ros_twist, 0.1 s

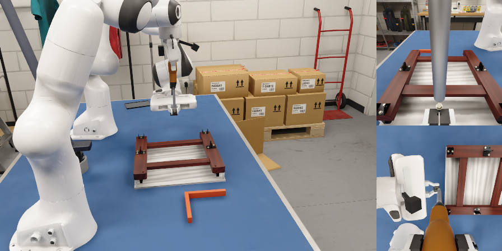R 400 168 339, 3 0 -100, 0 -100 0, 35. L 399 182 142, 0 -97 -25, -100 0 0, 2. Camera 319 -1137 618, 9 92 -38, 99 -11 -3

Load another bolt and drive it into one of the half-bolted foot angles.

right_twist: {linear: {x: -0.001, y: -0.003, z: -0.029}, angular: {x: 0.00, y: 0.00, z: 0.00}}
right_gripper: {position: 0.000}
left_twist: {linear: {x: 0.000, y: 0.000, z: 0.000}, angular: {x: 0.00, y: 0.00, z: 0.00}}
left_gripper: {position: 0.000}
